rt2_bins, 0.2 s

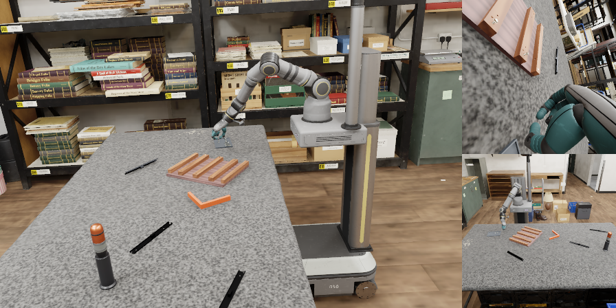R 556 -131 67, 15 -31 -94, 90 44 0, 2, tips 15 29 90, 15 50 92, 6 36 62. Base. Camera 474 1844 743, 1 -93 -36, -100 1 -6

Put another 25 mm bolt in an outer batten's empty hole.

0 123 119 127 136 132 101 248 128 128 128 128 128 128 128 128 128 128 128 128
